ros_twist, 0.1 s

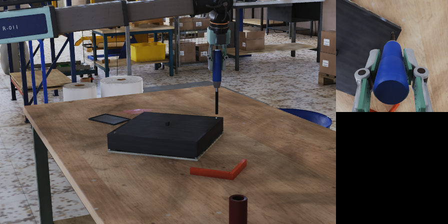R 912 -83 252, 3 17 -98, 96 -28 -2, 32. Base. Camera -14 -1791 583, 38 89 -25, 92 -40 -2

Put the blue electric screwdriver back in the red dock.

twist: {linear: {x: -0.057, y: -0.127, z: 0.051}, angular: {x: 0.00, y: 0.00, z: 0.00}}
gripper: {position: 0.000}
cmd_vel: {linear: {x: 0.000, y: 0.000}, angular: {z: 0.00}}
